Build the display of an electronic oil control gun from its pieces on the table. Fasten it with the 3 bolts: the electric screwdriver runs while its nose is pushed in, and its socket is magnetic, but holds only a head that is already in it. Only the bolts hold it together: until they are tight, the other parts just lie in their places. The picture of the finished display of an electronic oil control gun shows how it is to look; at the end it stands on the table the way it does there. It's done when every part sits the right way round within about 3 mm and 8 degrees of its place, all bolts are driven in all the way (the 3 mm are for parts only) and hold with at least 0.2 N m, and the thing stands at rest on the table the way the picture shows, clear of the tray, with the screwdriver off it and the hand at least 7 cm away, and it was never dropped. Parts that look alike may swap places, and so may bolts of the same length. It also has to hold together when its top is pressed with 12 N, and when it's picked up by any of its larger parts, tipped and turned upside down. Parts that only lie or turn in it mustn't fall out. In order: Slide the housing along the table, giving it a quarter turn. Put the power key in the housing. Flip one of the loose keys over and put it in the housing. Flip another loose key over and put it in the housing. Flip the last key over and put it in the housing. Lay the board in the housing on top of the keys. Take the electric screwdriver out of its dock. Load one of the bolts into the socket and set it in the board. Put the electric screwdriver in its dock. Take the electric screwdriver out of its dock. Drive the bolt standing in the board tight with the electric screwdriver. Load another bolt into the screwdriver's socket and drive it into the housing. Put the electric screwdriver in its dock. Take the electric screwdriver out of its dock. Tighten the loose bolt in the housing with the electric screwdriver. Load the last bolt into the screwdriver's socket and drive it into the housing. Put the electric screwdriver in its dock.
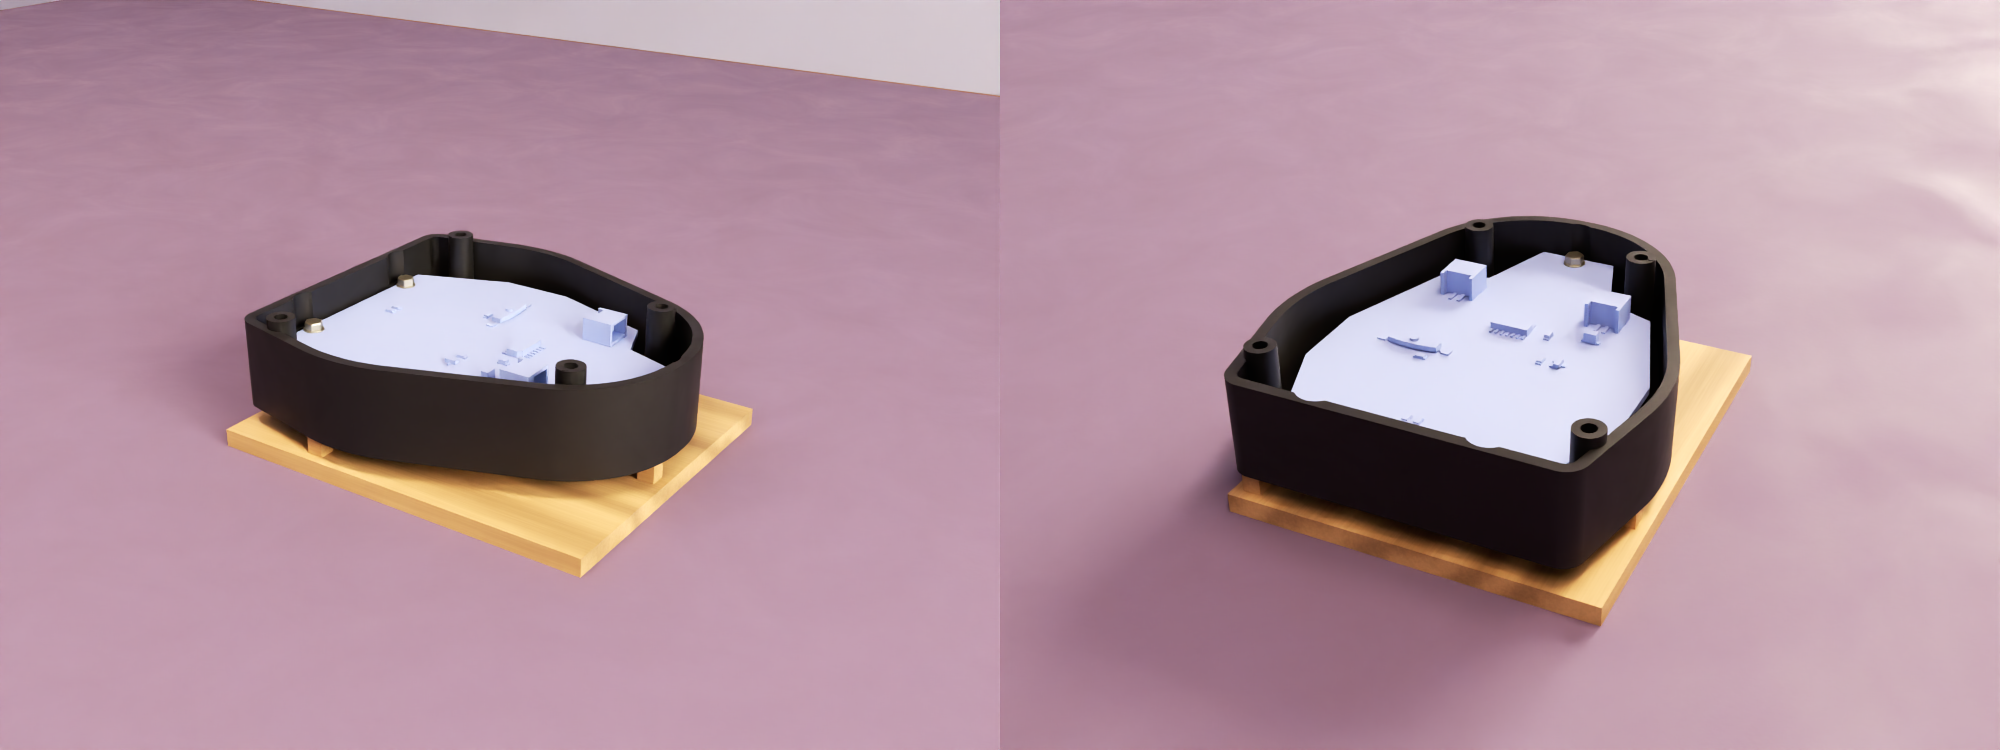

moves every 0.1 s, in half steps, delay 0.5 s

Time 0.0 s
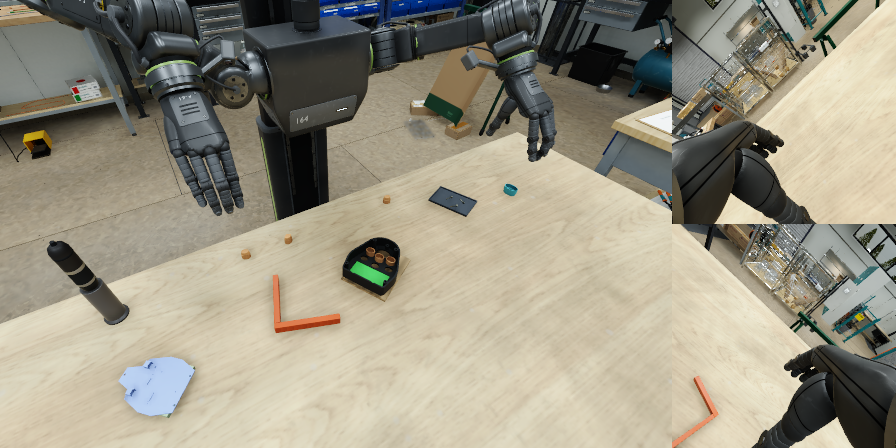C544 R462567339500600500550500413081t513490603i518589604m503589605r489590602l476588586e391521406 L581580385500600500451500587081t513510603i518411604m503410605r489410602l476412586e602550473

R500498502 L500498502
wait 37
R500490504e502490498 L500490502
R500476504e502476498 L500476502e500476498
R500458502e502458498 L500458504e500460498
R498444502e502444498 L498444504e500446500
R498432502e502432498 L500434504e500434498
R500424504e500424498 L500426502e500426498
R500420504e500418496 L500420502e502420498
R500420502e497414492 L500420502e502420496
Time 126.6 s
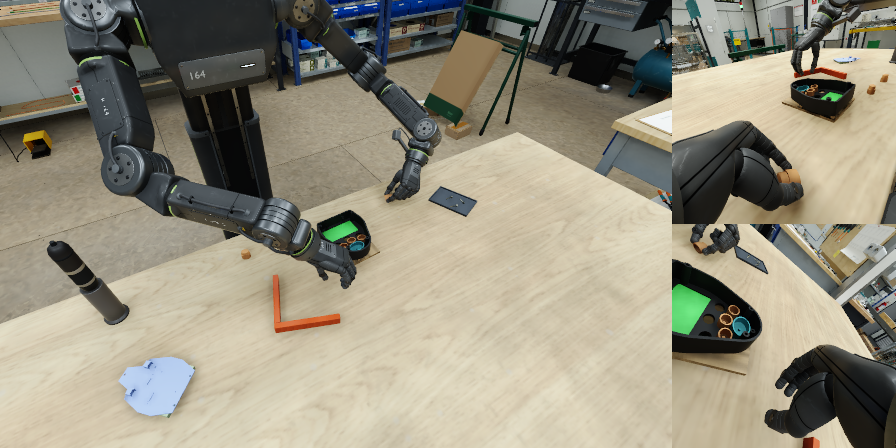C544 R498643357500600500600500507024t512521605i518558605m503558605r489558603l477559592e406590379 L536649431443582496493500600009t514477605i513448606m506463556r492465550l482465545e522593515

hold
Lt499495499i501505499
Lt500499500i500501500
Lt500501500i500499500
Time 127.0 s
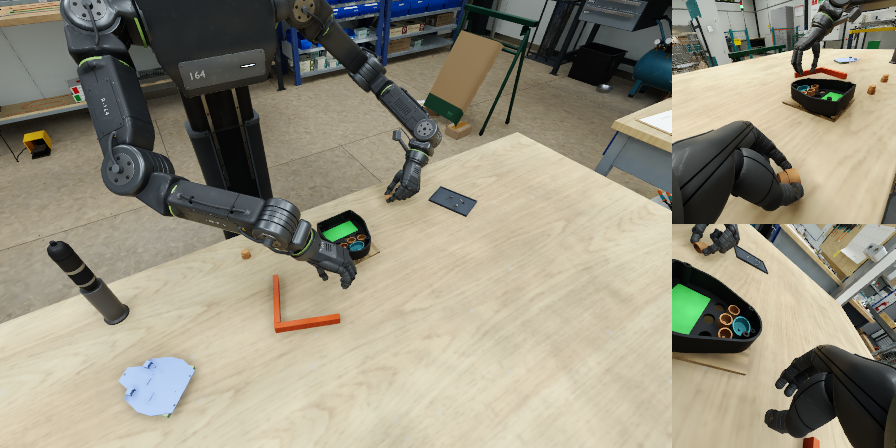C544 R498643357500600500600500507024t512521605i518558605m503558605r489558603l477559592e406590379 L536650431443582496493500600009t514477605i513448606m506463556r492465550l482465545e522593515

Lt500501500i500499500
Lt500502500i500498500
Lt500502500i500498500
Lt499506500i499491499m500500502r500500501l500500501
Lt499506500i499491499m500499503r500500502l500501503
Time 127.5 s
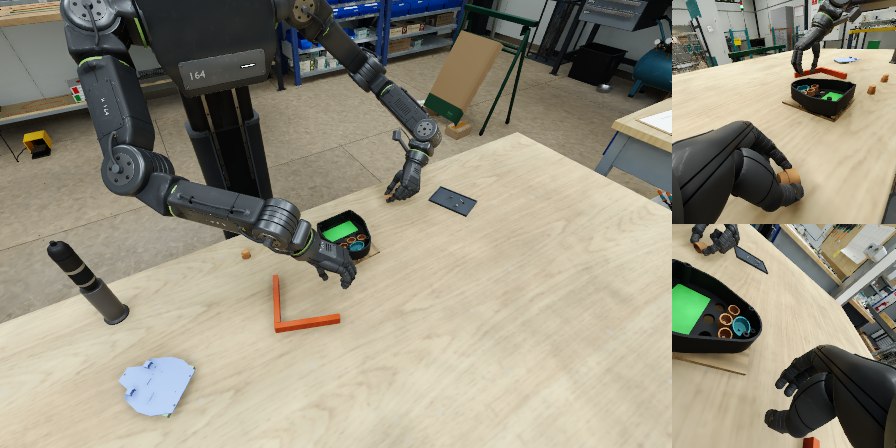C544 R498643357500600500600500507024t512521605i518558605m503558605r489558603l477559592e406590379 L536650431443582496493500600010t514478605i513448606m506463556r492465550l482465545e522593515

Lt499503500m500499503
L498498500i500498500m500501504r500500502
Ll500500501
Lm500501503r500500502l500500501
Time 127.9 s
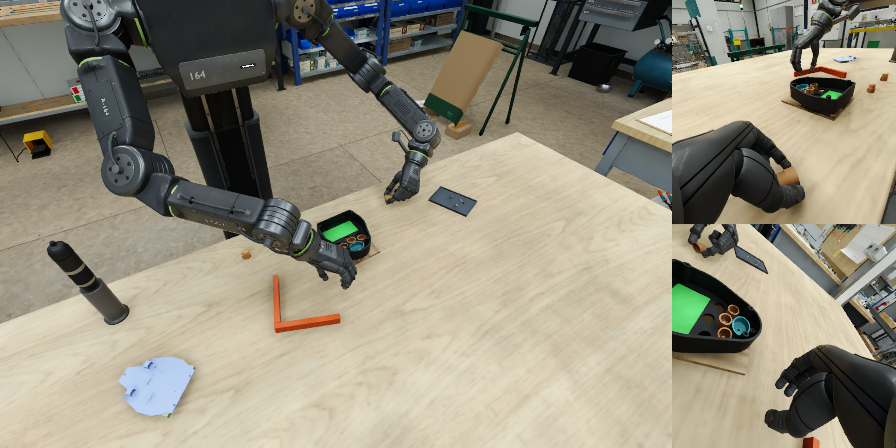C544 R498643357500600500600500507024t512521605i518558605m503558605r489558603l477559592e405590379 L536650431443582497493500600014t514480605i513445606m506463556r492465550l482465545e522593515

L498494500l500500501
L498484500500500494500l500500501
L496476500501500486500r500500501
L494474502502500474500r500501502l501501501e512470529
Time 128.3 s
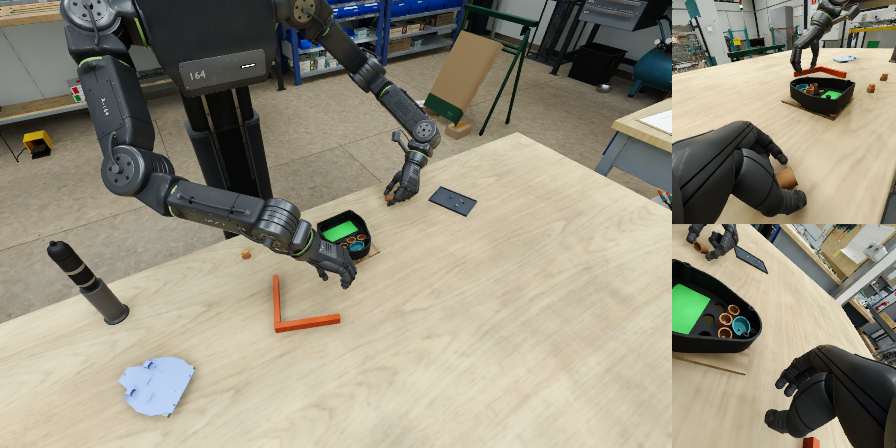C544 R498643357500600500600500507024t512521605i518558605m503558605r489558603l477559592e405590379 L536650431443582497493500600021t513484605i512437605m506464561r492465553l482466548e522593515

L492476501502500464500
L490478501503500458500
L490478499503500456500
L490480499503502456500
L490482499503502456500
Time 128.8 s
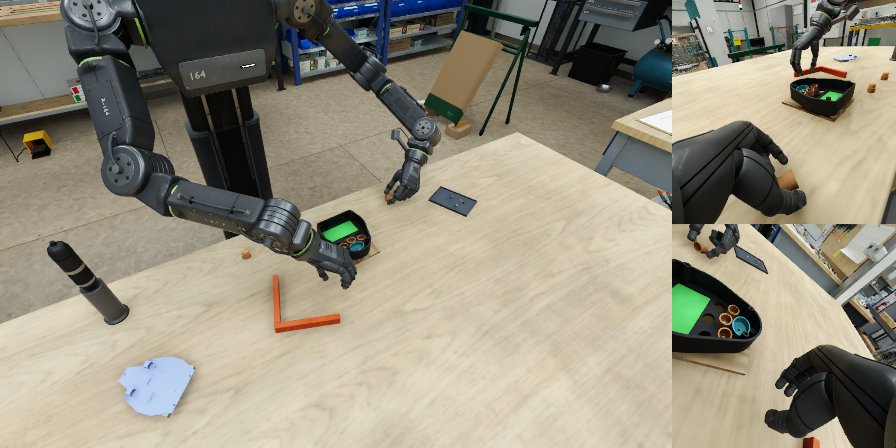C544 R498643357500600500600500507024t512521605i518558605m503558605r489558603l477559592e405590379 L536648431447585497493499600021t513484605i512437605m506464562r492465554l482467549e523591518

L488482501503502456500
L488482501501500456500
L490482501501500456500
L490484499503500456500
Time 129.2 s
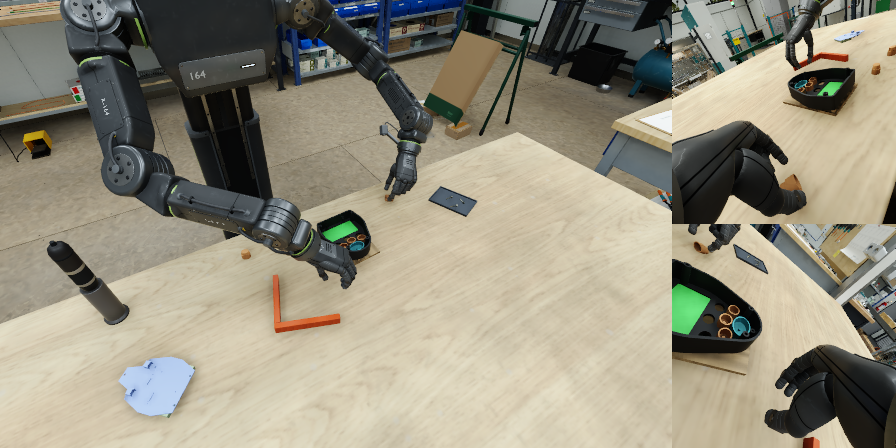C544 R498643357500600500600500507024t512521605i518558605m503558605r489558603l477559592e405590379 L535645431471596499493499600021t513484605i512437605m506464562r492466556l482467550e525584523

L492484499503500456500
L490484499503500456500
L490484499503500456500
L490484499503500456500
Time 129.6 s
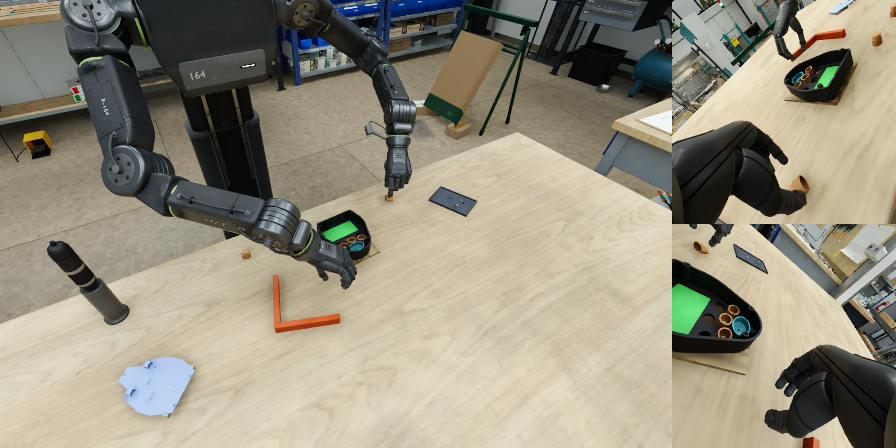C544 R498643357500600500600500507024t512521605i518558605m503558605r489558603l477559592e406590379 L535642431497600500494499600021t513484605i512437605m506464562r492466556l482467550e523584527

L492486499503500456500
L492488501503500460500
L494490500502500474500
hold
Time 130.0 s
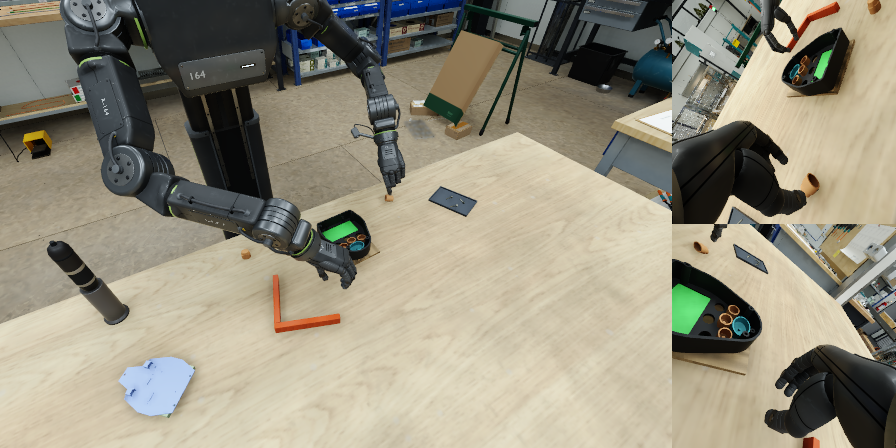C544 R498643357500600500600500507024t512521605i518558605m503558605r489558603l477559592e406590379 L534639431524597502493500600021t513484605i512437605m506464562r492466556l482467550e516589527

hold
hold
hold
hold
